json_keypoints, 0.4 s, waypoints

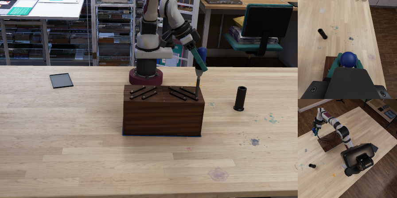R 482 159 297, 6 57 -82, 100 -10 0, 35. Camera 1669 -161 808, -87 9 -48, 8 100 4
{"arm": {"points": [474.9, 90.2, 395.0, 454.9, 161.3, 296.6, 509.5, 155.9, 296.8]}}

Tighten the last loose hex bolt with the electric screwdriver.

{"arm": {"points": [475.2, 90.2, 389.4, 459.9, 160.7, 291.0, 504.5, 156.3, 291.1]}}
